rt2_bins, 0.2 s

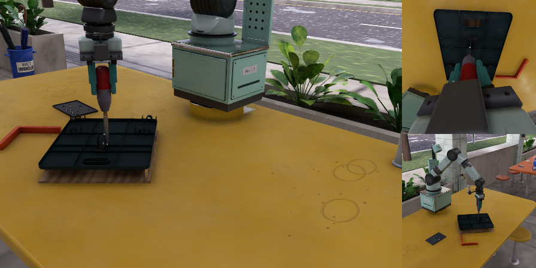R 495 53 197, 0 0 -100, 84 -54 0, 35. Camera 1030 854 479, -69 -61 -39, -67 74 2

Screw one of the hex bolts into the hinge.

0 127 128 127 128 128 128 186
